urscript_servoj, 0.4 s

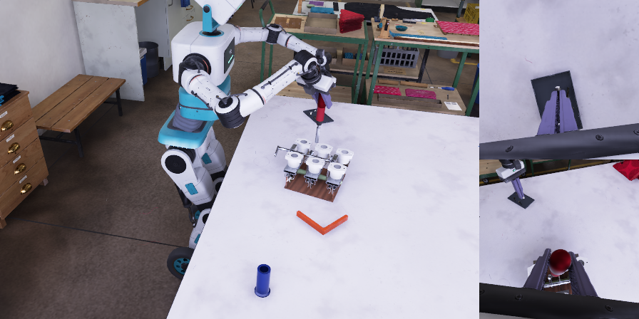R joints 84 53 -60 96 99 -79 -16, 549 -179 328, 32 52 -79, 85 -52 1, 34. L joints 80 49 -93 76 -90 72 -35, 551 316 55, 6 -10 -99, -88 -47 0, 4. Torso joints 349. Base. Camera 501 -1699 1041, -15 82 -55, 98 19 2
servoj([1.4656, 0.9239, -1.0392, 1.6749, 1.7281, -1.3806, -0.2724]) # right
rq_move(187) # right
servoj([1.3952, 0.8507, -1.6215, 1.3239, -1.5708, 1.2632, -0.6125]) # left
rq_move(248) # left
set_torso([0.349])
set_base([0.000, 0.000, 0.0000])

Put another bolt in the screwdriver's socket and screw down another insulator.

servoj([1.5429, 0.7288, -1.1323, 1.7289, 1.6082, -1.3204, 0.0045]) # right
rq_move(255) # right
servoj([1.2887, 0.9890, -1.5247, 1.5542, -1.3961, 0.9432, -0.6523]) # left
rq_move(255) # left
set_torso([0.345])
set_base([0.000, 0.000, 0.0002])
